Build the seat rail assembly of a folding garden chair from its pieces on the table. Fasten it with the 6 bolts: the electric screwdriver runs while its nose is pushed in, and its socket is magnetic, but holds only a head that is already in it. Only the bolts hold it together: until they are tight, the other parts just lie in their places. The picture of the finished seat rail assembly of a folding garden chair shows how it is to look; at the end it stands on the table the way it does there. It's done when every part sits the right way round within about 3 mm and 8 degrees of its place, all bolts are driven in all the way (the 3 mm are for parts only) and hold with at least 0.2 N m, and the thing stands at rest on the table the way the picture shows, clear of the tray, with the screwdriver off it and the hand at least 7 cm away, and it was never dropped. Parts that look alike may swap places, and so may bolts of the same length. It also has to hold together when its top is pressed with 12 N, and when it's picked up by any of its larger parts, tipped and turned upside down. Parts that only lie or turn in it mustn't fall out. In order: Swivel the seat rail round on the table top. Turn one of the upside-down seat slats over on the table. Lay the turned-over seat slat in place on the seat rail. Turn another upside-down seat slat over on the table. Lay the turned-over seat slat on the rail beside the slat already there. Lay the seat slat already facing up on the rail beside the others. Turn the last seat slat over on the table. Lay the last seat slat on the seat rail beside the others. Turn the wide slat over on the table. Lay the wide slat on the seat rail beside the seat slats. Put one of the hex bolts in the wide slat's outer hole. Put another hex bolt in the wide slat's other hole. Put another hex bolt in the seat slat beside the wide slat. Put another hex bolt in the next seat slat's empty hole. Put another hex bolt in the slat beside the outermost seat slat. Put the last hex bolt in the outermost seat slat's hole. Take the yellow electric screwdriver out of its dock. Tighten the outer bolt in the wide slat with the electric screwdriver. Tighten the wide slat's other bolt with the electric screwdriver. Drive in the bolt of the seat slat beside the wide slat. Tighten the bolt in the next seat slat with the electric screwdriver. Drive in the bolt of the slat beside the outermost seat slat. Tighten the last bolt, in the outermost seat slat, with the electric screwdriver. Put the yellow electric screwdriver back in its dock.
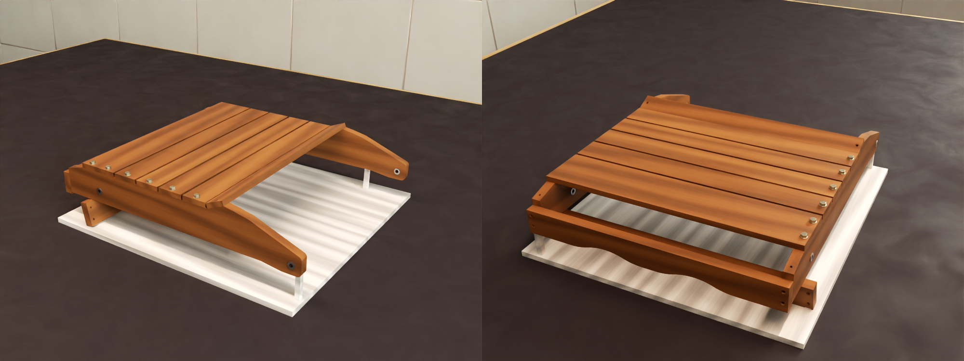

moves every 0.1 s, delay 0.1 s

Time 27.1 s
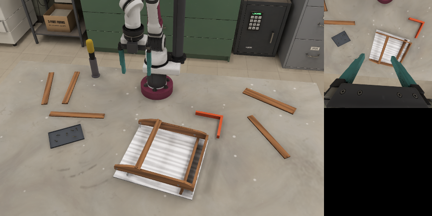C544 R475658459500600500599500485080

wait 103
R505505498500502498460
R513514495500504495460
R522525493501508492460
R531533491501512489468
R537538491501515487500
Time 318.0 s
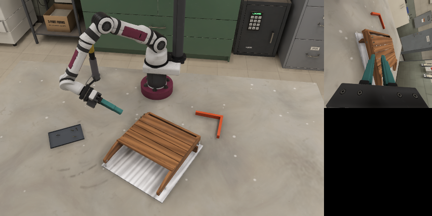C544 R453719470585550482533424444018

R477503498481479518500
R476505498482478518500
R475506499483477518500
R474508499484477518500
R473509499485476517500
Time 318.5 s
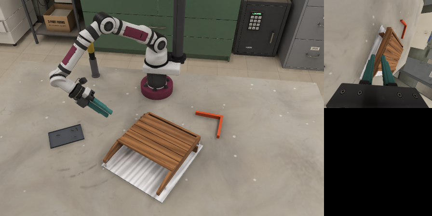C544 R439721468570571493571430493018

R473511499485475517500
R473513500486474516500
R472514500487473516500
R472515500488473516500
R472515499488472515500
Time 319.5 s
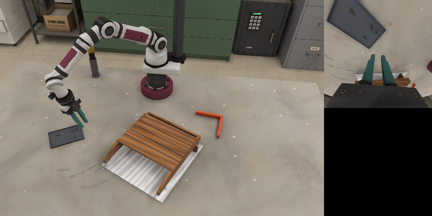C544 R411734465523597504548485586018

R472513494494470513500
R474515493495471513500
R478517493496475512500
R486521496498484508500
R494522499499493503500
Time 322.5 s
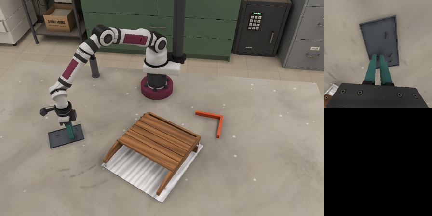C544 R398747460499600500492500600010

R500504500
R500503500
R500503500
R500503500
R500503500
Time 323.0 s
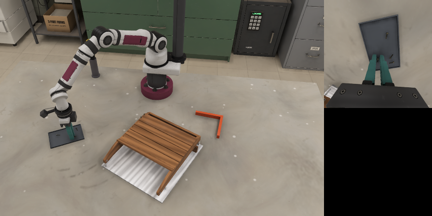C544 R398749460499600500492500600010

R500500500
hold
hold
hold
hold
hold
R500500500500500500490
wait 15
R500498500
R501487500500502499500
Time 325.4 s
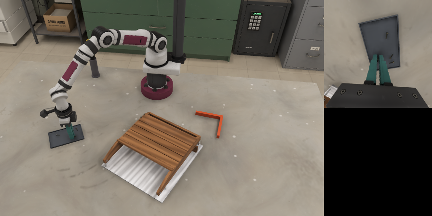C544 R398749460499600500492500600006

R505477501500505498500
R513478503502515494500
R522485504503526489500
R527491504504531487500
R528494504505532486500
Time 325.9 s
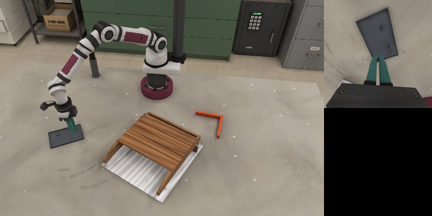C544 R403741461507600501514498599006

R528495502507532486500
R529494501508532485500
R529492500508531485500
R528490499509531485500
R528489498511530485500
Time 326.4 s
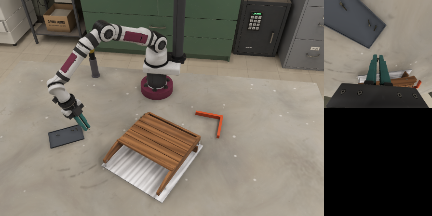C544 R416738463532595501563478574006

R529489498512530484500
R528489498512529484500
R528489498513528484500
R528489499514528483500
R528489499515527482500
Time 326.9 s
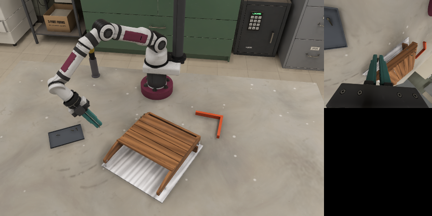C544 R430732463556583497581447526006

R527489499516526482500
R526490500517525482500
R525490500518525482500
R525490500518524481500
R524491500519523480500
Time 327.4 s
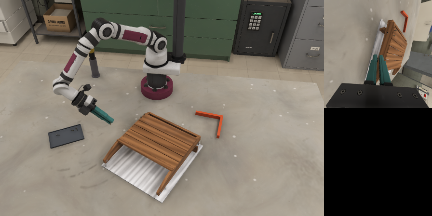C544 R444728465575565487560425471006

R523492501519522480500
R522493502520522480500
R521493503520521480500
R520493503521520480500
R519494502521519480500
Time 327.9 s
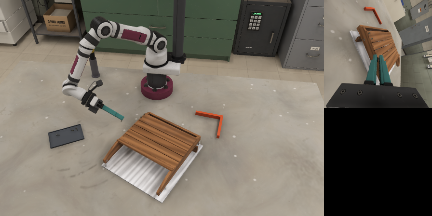C544 R457724466586543473512431428006

R518494501521518480500
R517494501521518479500
R515494502521517479500
R514495502521516479500
R512499501519515480500
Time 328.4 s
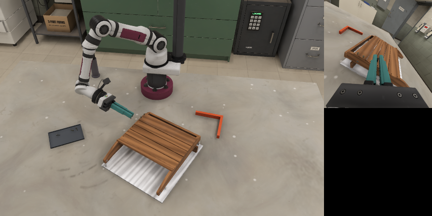C544 R467720468586525456464469412006

R510505500517513482500
R506513500511508489500
R502518501505503496500
R500513501
R500505500500500500500
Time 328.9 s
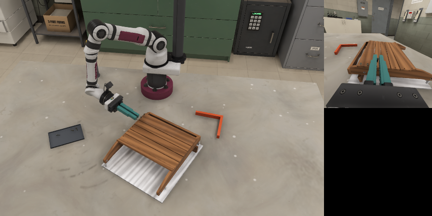C544 R472724468582516445444503417006

hold
hold
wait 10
R500501500
R500502500
R499503499
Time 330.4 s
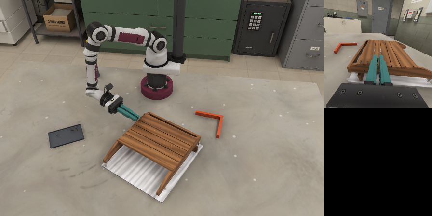C544 R472725468582516445444503417006

R499503499
R500502500
R501502501
R500502500
R500503500
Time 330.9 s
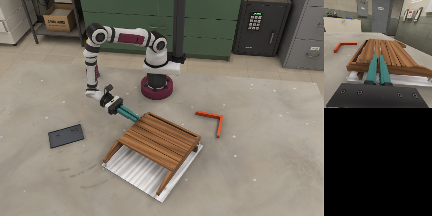C544 R472727468582516445444503417006

R500503500
R500503500
R500500500
hold
hold
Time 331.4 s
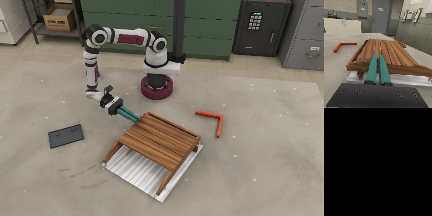C544 R472727468582515445444503417006

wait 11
R500501501
hold
R500502500
R500502500
R500502500
